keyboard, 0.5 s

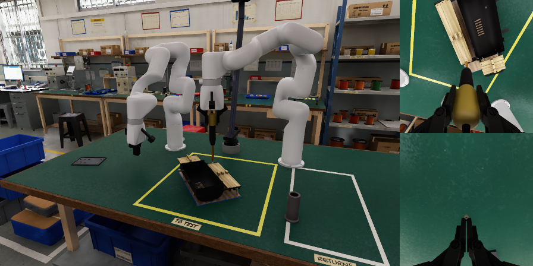R -333 459 1164, -7 100 4, -40 1 -92, 2. L 49 269 1040, 1 100 0, -100 1 5, 35. Camera 530, -1 30 95, 100 2 0

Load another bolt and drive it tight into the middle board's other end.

R> d50 r3 s7 k5 q16 l22 x2 L> x35
